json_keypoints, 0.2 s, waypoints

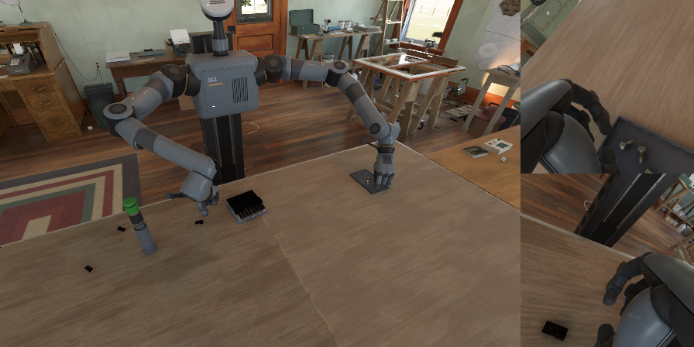R 484 -219 54, 0 0 -100, -89 45 0, 11, tips 17 27 107, 26 65 108, 6 44 75, -13 41 66. L 594 480 24, 0 -1 -100, -87 49 0, 5, tips 17 -31 108, 25 -61 109, 6 -44 75, -13 -40 67. Base. Camera 1181 -288 722, -74 30 -60, 38 92 -2
{"right": {"points": [483.8, -219.2, 174.4, 497.3, -225.8, 54.4, 469.8, -212.1, 54.5], "thumb": [17.4, 27.4, 107.1], "index": [25.6, 65.2, 108.4], "middle": [5.6, 44.0, 75.1], "ring": [-13.1, 40.6, 66.4]}, "left": {"points": [594.3, 481.0, 144.2, 583.4, 486.4, 24.2, 605.0, 474.2, 24.2], "thumb": [17.1, -31.4, 107.6], "index": [25.2, -61.3, 109.0], "middle": [5.6, -44.0, 74.9], "ring": [-13.1, -40.4, 66.8]}, "base": [0.0, 0.0, 0.000]}

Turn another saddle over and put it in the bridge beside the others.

{"right": {"points": [490.5, -239.0, 151.3, 504.1, -246.2, 31.3, 476.6, -231.3, 31.3], "thumb": [17.4, 27.2, 107.2], "index": [26.1, 65.3, 108.4], "middle": [5.6, 44.0, 75.2], "ring": [-13.2, 40.6, 66.5]}, "left": {"points": [594.7, 481.1, 143.9, 584.0, 486.4, 23.9, 605.3, 474.4, 24.0], "thumb": [17.2, -31.5, 107.6], "index": [25.0, -60.8, 109.2], "middle": [5.6, -44.1, 75.0], "ring": [-13.2, -40.4, 66.9]}, "base": [0.1, 0.0, 0.000]}
